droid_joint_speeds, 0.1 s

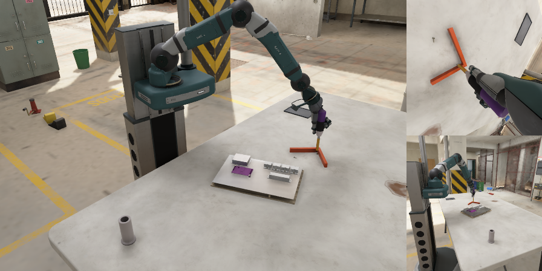R joints -50 56 88 -2 -108, 527 496 145, 85 11 -52, -47 63 -62, 0, tips 71 93 78, 22 52 86, 5 43 73. Torso joints 716. Base. Camera 1281 -623 815, -74 48 -48, 56 83 -4

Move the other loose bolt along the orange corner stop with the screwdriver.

[0.00, 0.04, -0.02, -0.02, 0.00, 1.00, 0.000, 0.000, 0.000, 0.000, 0.000, 0.000, 0.000, 0.000, 0.000, 0.000, 0.000, 0.000, 0.00]
